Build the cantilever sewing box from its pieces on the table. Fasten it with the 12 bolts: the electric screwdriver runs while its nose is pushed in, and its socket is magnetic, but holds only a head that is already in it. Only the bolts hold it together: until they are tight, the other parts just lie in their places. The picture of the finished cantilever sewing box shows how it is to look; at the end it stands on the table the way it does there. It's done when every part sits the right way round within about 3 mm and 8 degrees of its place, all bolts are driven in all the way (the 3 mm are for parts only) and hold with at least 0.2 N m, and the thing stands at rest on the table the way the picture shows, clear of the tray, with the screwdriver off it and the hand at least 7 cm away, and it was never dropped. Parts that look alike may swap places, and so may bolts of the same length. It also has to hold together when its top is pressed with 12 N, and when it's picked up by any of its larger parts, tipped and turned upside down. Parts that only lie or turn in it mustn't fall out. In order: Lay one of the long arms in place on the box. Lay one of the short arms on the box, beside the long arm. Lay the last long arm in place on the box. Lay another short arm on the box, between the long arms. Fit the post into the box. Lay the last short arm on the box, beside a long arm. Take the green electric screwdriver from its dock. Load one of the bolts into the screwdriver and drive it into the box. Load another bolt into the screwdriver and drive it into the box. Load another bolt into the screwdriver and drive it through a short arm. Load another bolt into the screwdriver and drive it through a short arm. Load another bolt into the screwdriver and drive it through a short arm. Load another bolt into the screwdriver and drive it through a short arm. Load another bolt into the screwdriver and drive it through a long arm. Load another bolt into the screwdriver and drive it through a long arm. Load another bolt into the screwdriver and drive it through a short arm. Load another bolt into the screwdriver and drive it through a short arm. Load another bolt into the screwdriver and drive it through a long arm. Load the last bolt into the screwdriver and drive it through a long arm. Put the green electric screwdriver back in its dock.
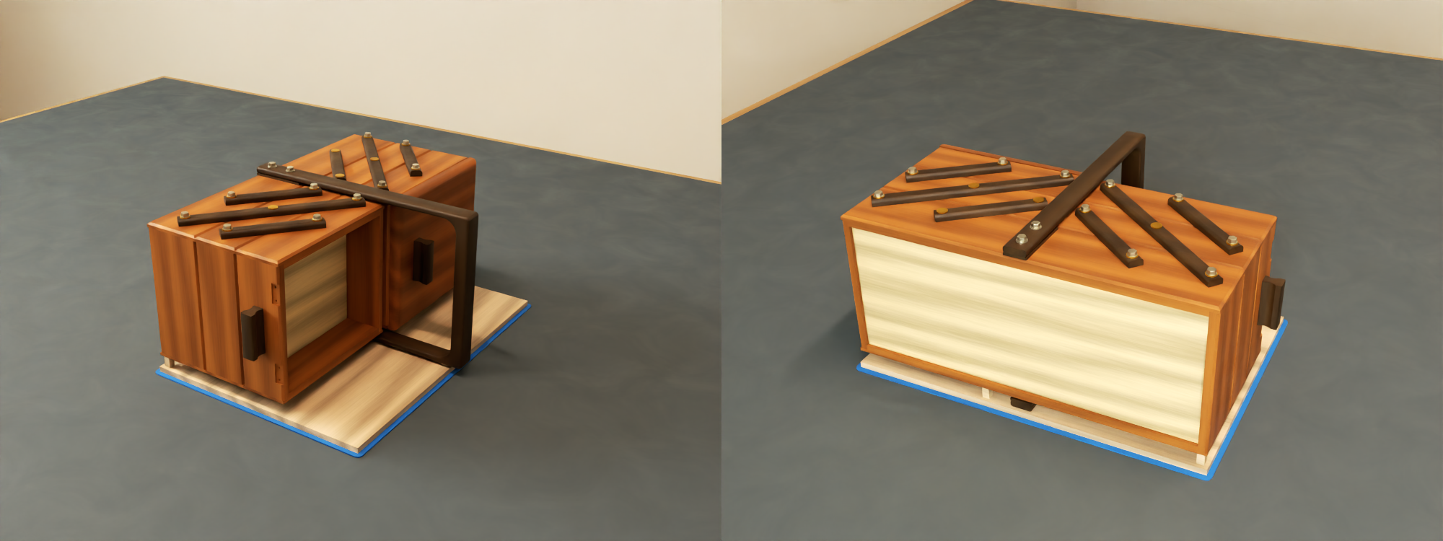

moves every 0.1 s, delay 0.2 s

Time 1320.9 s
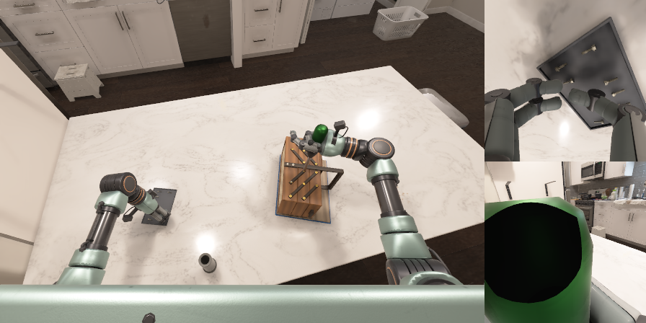C556 R535625358406505533533502594000t500506637i512469560m488469561e586625259 L421694320524597502428516568007t500513630i512489630m488489630e412628241 E500556

Ri499542461m501542459
Ri499542461m501542459
Ri499542461m501542459
R501504498i499542461m501542459
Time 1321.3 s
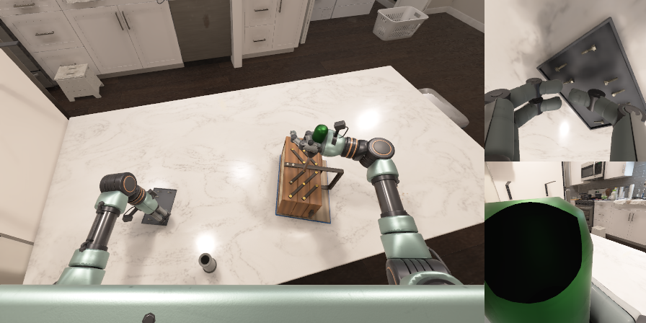C556 R535625358406505533533502594000t500506637i512469560m488469561e586625259 L421694320524597502428516568007t500513630i512489630m488489630e412628242 E500556

Ri499542461m501542459
R502504499i499542461m501542459
Rt500510494i499542461m501542459
Ri499542461m501542459
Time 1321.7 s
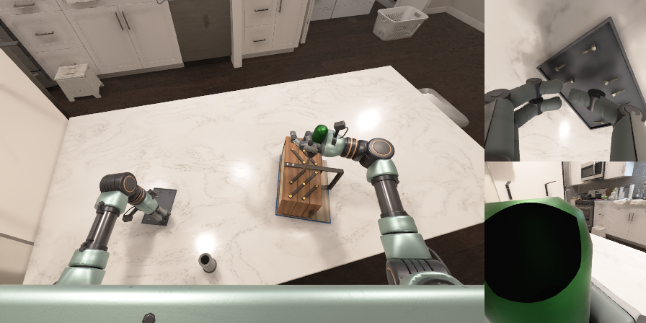C556 R535625358406505533533502594000t500506637i512469560m488469561e586625258 L421694320524597502428516568007t500513630i512489630m488489630e412628242 E500556

Ri499542461m501542459
R501504499i499542461m501542459
Rt500509496i499542461m501542459
Ri499542461m501542459
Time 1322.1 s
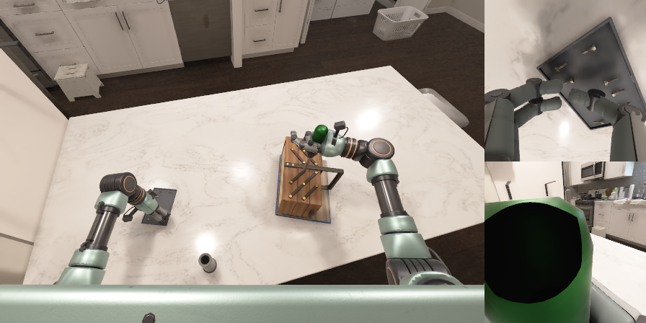C556 R535625358406505533533502594000t500507636i512469560m488469561e586625259 L421694320524597502428516568007t500513630i512489630m488489630e412628241 E500556

R502504499i499542461m501542459
Ri499542461m501542459
Ri499542461m501542459
Ri499542461m501542459
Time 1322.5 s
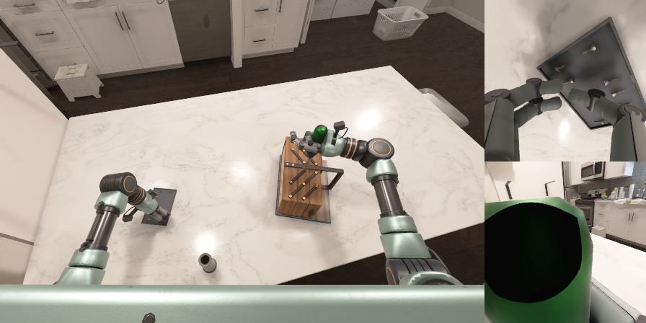C556 R535625358406505533533502594000t500507636i512469560m488469561e586625259 L421694320524597502428516568007t500513630i512489630m488489630e412628242 E500556

Ri499542461m501542459
Ri499542461m501542459
Ri499542461m501542459
Ri499542461m501542459
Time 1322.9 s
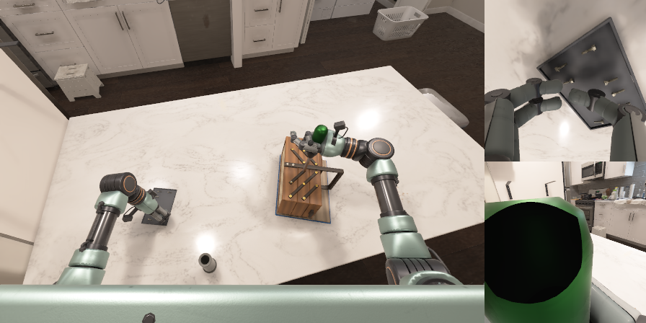C556 R535625358406505533533502594000t500507636i512469560m488469561e586625259 L421694320524597502428516568007t500513630i512489630m488489630e412628242 E500556

Ri499542461m501542459
Ri499542461m501542459
Ri499542461m501542459
Ri499542461m501542459
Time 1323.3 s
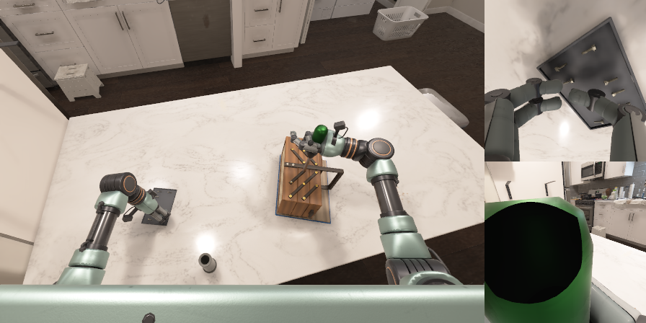C556 R535625358406505533533502594000t500507636i512469560m488469561e586625259 L421694320524597502428516568007t500513630i512489630m488489630e412628242 E500556

Ri499542461m501542459
Rt500509496i499542461m501542459
Ri499542461m501542459
Ri499542461m501542459
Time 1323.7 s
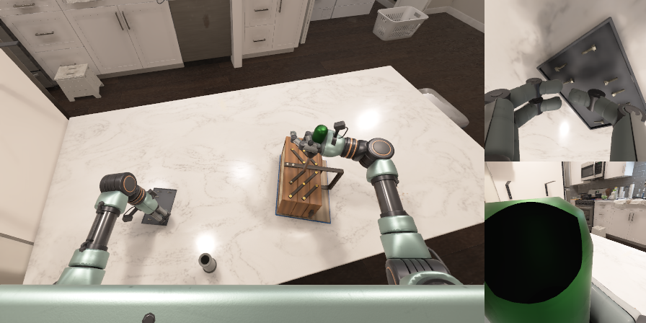C556 R535625358406505533533502594000t500507636i512469560m488469561e586625259 L421694320524597502428516568007t500513630i512489630m488489630e412628242 E500556

Ri499542461m501542459
Ri499542461m501542459
Ri499542461m501542459
Rt500510495i499542461m501542459
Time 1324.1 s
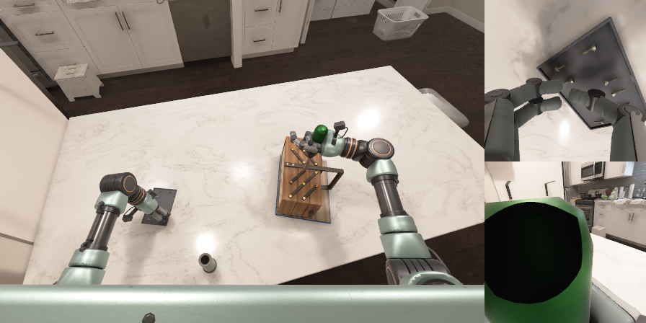C556 R535625358406505533533502594000t500506637i512469560m488469561e586625259 L421694320524597502428516568007t500513630i512489630m488489630e412628242 E500556

Ri499542461m501542459
Ri499542461m501542459
Ri499542461m501542459
Ri499542461m501542459 L500500500
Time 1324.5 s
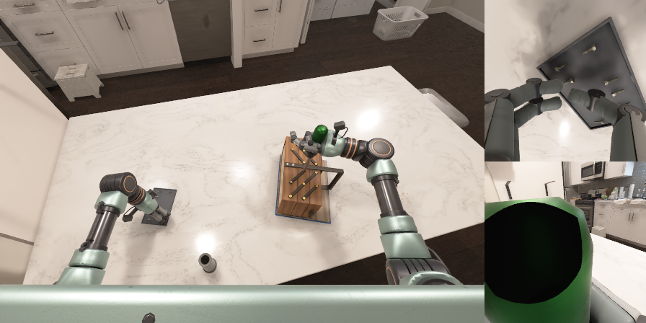C556 R535625358406505533533502594000t500506637i512469560m488469561e586625259 L421694320524597502428516568007t500513630i512489630m488489630e412628242 E500556

Ri499542461m501542459 L500502500
Ri499542461m501542459 L501502500
Ri499542461m501542459 L502502500
Ri499542461m501542459 L501503500
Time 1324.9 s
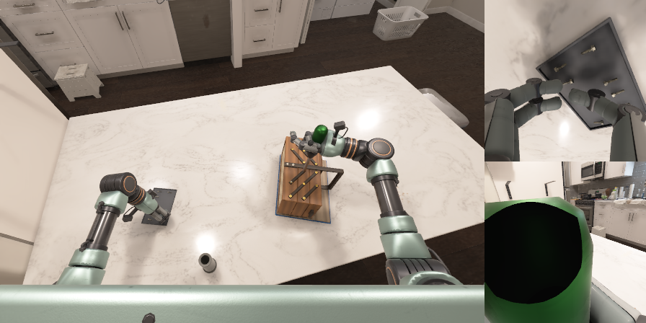C556 R535625358406505533533502594000t500506637i512469560m488469561e586625259 L421694321524597502428516568007t500513630i512489630m488489630e412628242 E500556

Ri499542461m501542459 L500505500
Ri499542461m501542459 L500505500
Ri499542461m501542459 L500504500
Ri499542461m501542459 L501503500
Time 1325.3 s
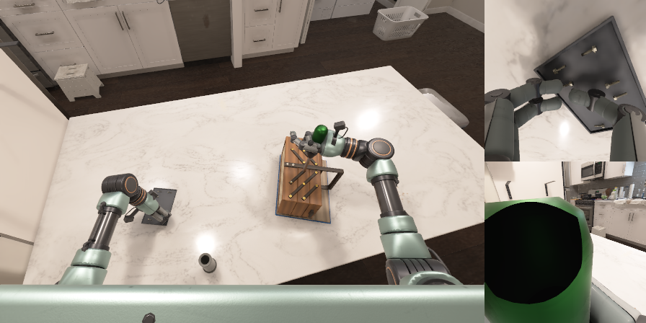C556 R535625358406505533533502594000t500506637i512469560m488469561e586625259 L421696321524597502428516568007t500513630i512489630m488489630e413628242 E500556

Ri499542461m501542459 L501502500
Ri499542461m501542459 L500501500
Ri499542461m501542459 L499502499
Ri499542461m501542459 L500503499
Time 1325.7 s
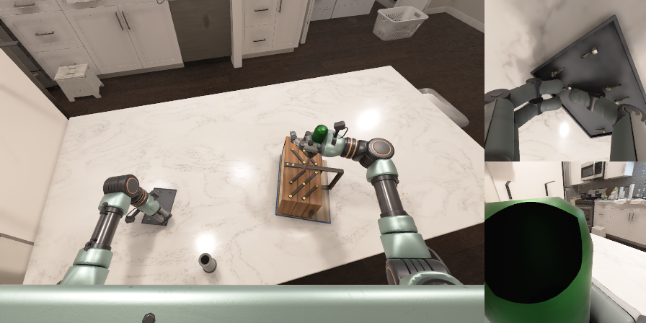C556 R535625358406505533533502594000t500506637i512469560m488469561e586625259 L421698321524597502428516568007t500512629i512489630m488489630e413629242 E500556

Ri499542461m501542459 L500499500
R501504499i499542461m501542459 L500499499
Rt500511494i499542461m501542459
Ri499542461m501542459
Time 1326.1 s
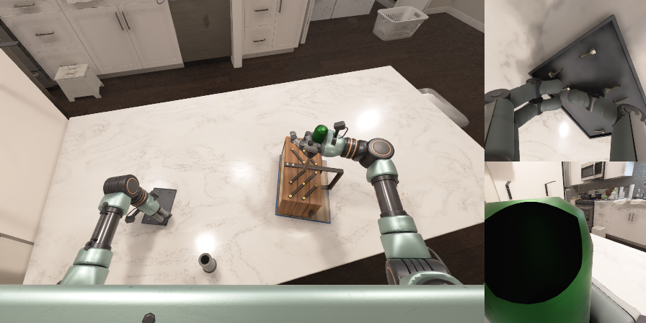C556 R535625358406505533533502594000t500506637i512469560m488469561e586625259 L421698321524597502428516568006t500512629i512489630m488489630e413629243 E500556

Ri499542461m501542459
Ri499542461m501542459 Lt500501501
Ri499542461m501542459
Ri499542461m501542459
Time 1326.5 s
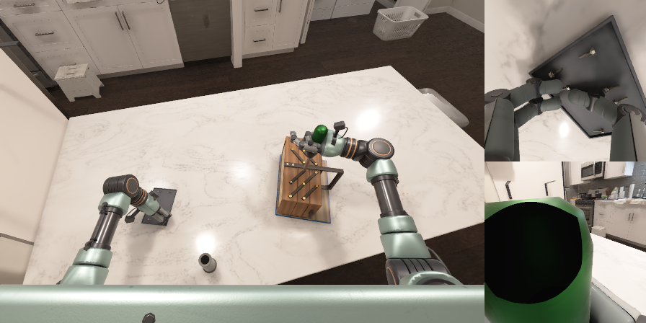C556 R535625358406505533533502594000t500507636i512469560m488469561e586625259 L421698321524597502428516568006t500512629i512489630m488489630e413629243 E500556

Ri499542461m501542459
Rt500510495i499542461m501542459
Ri499542461m501542459
Ri499542461m501542459
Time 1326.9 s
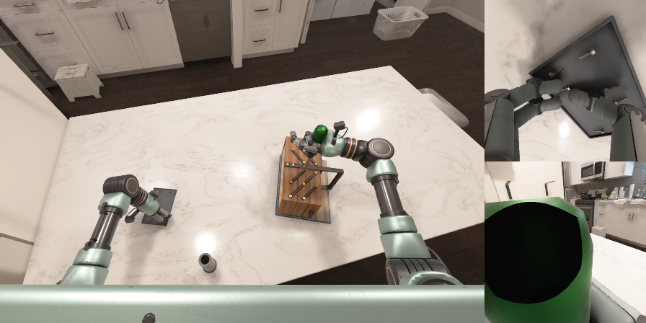C556 R535625358406505533533502594000t500507636i512469560m488469561e586625259 L421698321524597502428516568006t500512629i512489630m488489630e413629243 E500556

Ri499542461m501542459 Lt500498499i500501499m500502499
Ri499542461m501542459 Lt500496498i500503499m500503499
Ri499542461m501542459 Li500504498m500504498
Ri499542461m501542459 Lt500498499i500502499m500502499
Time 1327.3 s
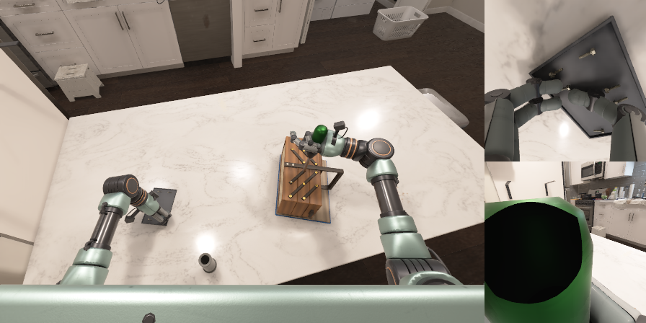C556 R535625358406505533533502594000t500506636i512469560m488469561e586625259 L421698321524597502428516568006t500512629i512489630m488489630e413629243 E500556

Ri499542461m501542459 L501500500t500498499i500502499m500502499
Ri499542461m501542459 Lt500498500i500502500m500502500
Ri499542461m501542459 L501500500
Ri499542461m501542459 Lt500498500i500502500m500502500
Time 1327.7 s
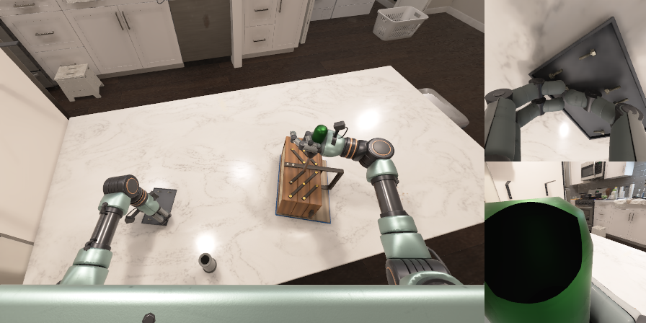C556 R535625358406505533533502594000t500506636i512469560m488469561e586625259 L421698321524597502428516568000t500508627i512492629m488492629e413629243 E500556

Ri499542461m501542459 L500501499i500503500
Ri499542461m501542459 Lt500498500m500502500
Ri499542461m501542459 Li500502500
Ri499542461m501542459 Lt500500501i500500501m500500501
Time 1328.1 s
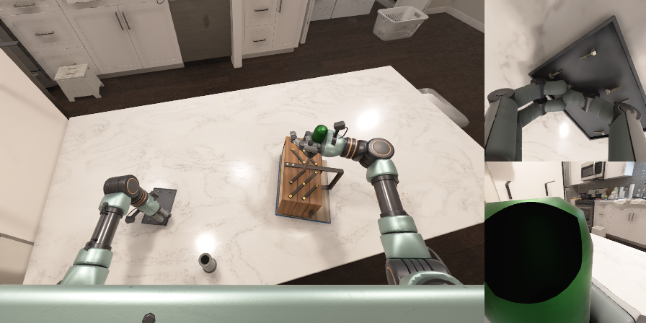C556 R535625358406505533533502594000t500506636i512469560m488469561e586625259 L421699321524597502428516568000t500506627i512494628m488494629e413629243 E500556

Ri499542461m501542459 Lt500499500
Ri499542461m501542459 Li500501501m500501500
Ri499542461m501542459
Ri499542461m501542459
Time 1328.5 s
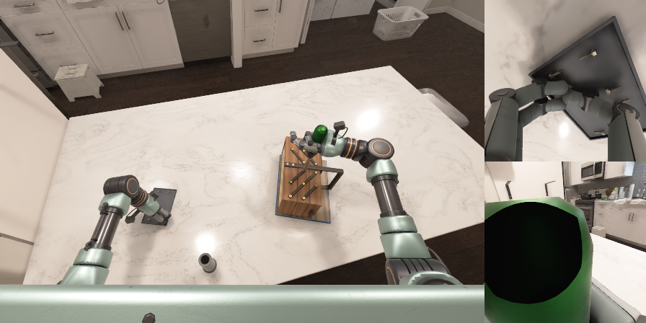C556 R535625358406505533533502594000t500506636i512469560m488469561e586625259 L421699321524597502428516568000t500506628i512495628m488495630e413629243 E500556

Ri499542461m501542459 L500500500
Ri499542461m501542459
Ri499542461m501542459
Ri499542461m501542459
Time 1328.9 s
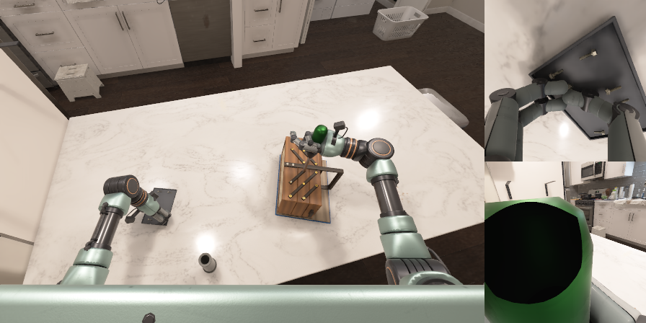C556 R535625358406505533533502594000t500506636i512469560m488469561e586625259 L421699321524597502428516568000t500506628i512495629m488495630e413629243 E500556

Ri499542461m501542459
Ri499542461m501542459
Ri499542461m501542459
Ri499542461m501542459
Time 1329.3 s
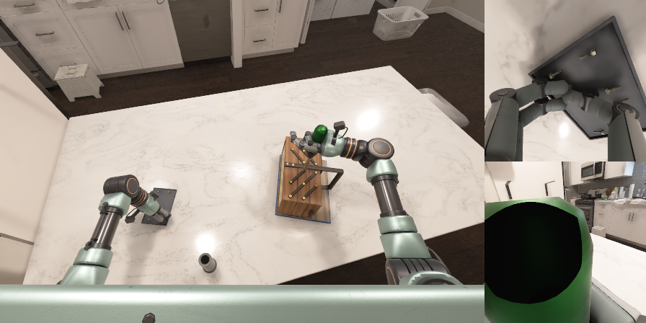C556 R535625358406505533533502594000t500506636i512469560m488469561e586625259 L421699321524597502428516568000t500506628i512495629m488495630e413629243 E500556

Ri499542461m501542459
Ri499542461m501542459
Ri499542461m501542459
Ri499542461m501542459
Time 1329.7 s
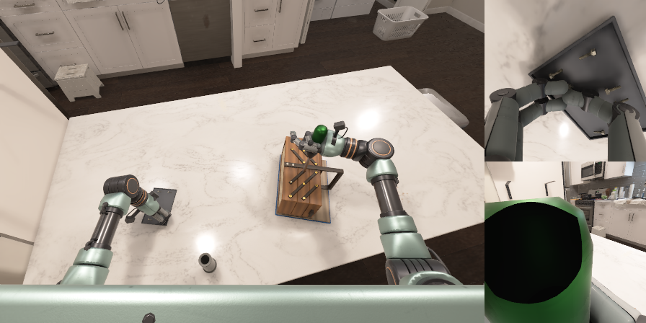C556 R535625358406505533533502594000t500506636i512469560m488469561e586625259 L421699321524597502428516568000t500506628i512495629m488495630e413629243 E500556

Ri499542461m501542459
Ri499542461m501542459
Ri499542461m501542459
Ri499542461m501542459
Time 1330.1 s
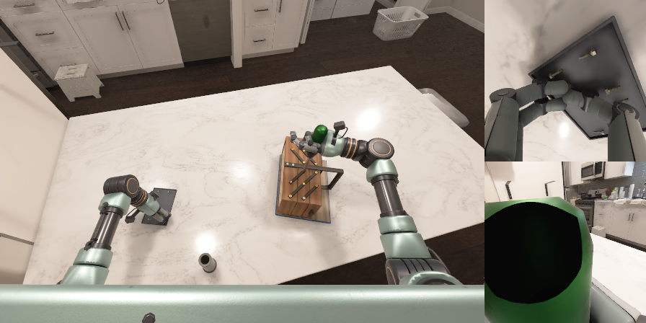C556 R535625358406505533533502594000t500506636i512469560m488469561e586625259 L421699321524597502428516568000t500506628i512495629m488495630e413629243 E500556

Ri499542461m501542459
Ri499542461m501542459
Ri499542461m501542459
Ri499542461m501542459
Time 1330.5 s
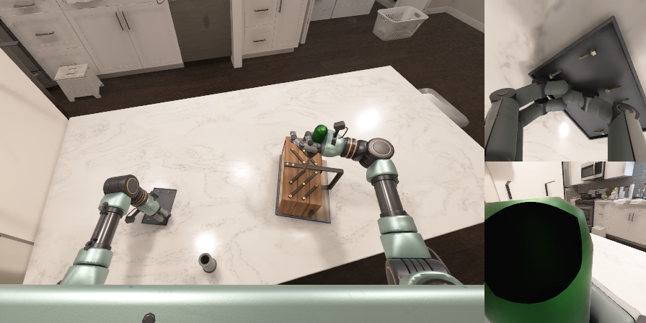C556 R535625358406505533533502594000t500506636i512469560m488469561e586625259 L421699321524597502428516568000t500506628i512495629m488495630e413629243 E500556

Ri499542461m501542459
Ri499542461m501542459
Ri499542461m501542459
Ri499542461m501542459
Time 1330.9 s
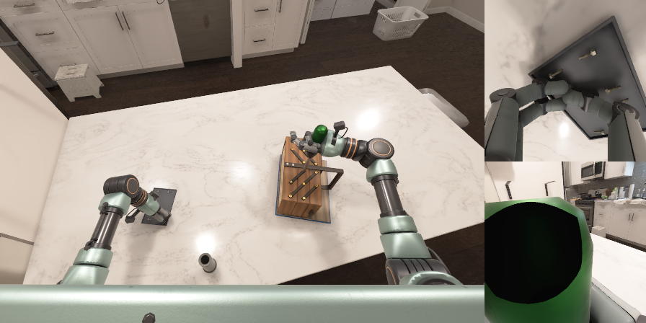C556 R535625358406505533533502594000t500506636i512469560m488469561e586625259 L421699321524597502428516568000t500506628i512495629m488495630e413629243 E500556

Ri499542461m501542459
Ri499542461m501542459
Ri499542461m501542459
Ri499542461m501542459
